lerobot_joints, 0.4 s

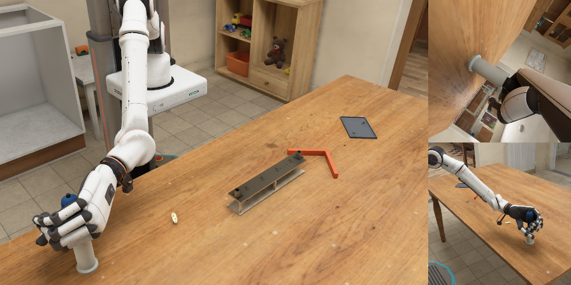R joints 39 51 86 63 -51 -107, 578 -658 115, -33 -93 -19, 94 -31 -10, 0, tips 45 64 167, 29 53 118, 8 61 126, -16 60 136, -32 75 147. Torso joints 448. Base. Camera 1228 -779 717, -60 58 -55, 69 73 1
{"j1.pos": 38.8, "j2.pos": 50.5, "j3.pos": 85.6, "j4.pos": 63.5, "j5.pos": -51.4, "j6.pos": -107.4, "grip.pos": 0, "thumb_x.pos": 45.1, "thumb_y.pos": 63.5, "thumb_z.pos": 167.4, "index_x.pos": 29.3, "index_y.pos": 53.4, "index_z.pos": 118.5, "middle_x.pos": 7.6, "middle_y.pos": 60.6, "middle_z.pos": 126.2, "ring_x.pos": -15.6, "ring_y.pos": 60.0, "ring_z.pos": 136.0, "little_x.pos": -32.0, "little_y.pos": 74.8, "little_z.pos": 146.6, "t1.pos": 448.0, "forward.pos": 0.0, "left.pos": 0.0, "turn_left.pos": 0.0}

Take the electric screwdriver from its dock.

{"j1.pos": 38.8, "j2.pos": 50.5, "j3.pos": 85.7, "j4.pos": 63.4, "j5.pos": -51.4, "j6.pos": -107.4, "grip.pos": 0, "thumb_x.pos": 48.6, "thumb_y.pos": 91.8, "thumb_z.pos": 144.9, "index_x.pos": 29.5, "index_y.pos": 61.4, "index_z.pos": 89.5, "middle_x.pos": 7.7, "middle_y.pos": 57.2, "middle_z.pos": 90.8, "ring_x.pos": -13.8, "ring_y.pos": 51.1, "ring_z.pos": 87.4, "little_x.pos": -31.3, "little_y.pos": 50.9, "little_z.pos": 81.5, "t1.pos": 448.0, "forward.pos": 0.0, "left.pos": 0.1, "turn_left.pos": 0.0}
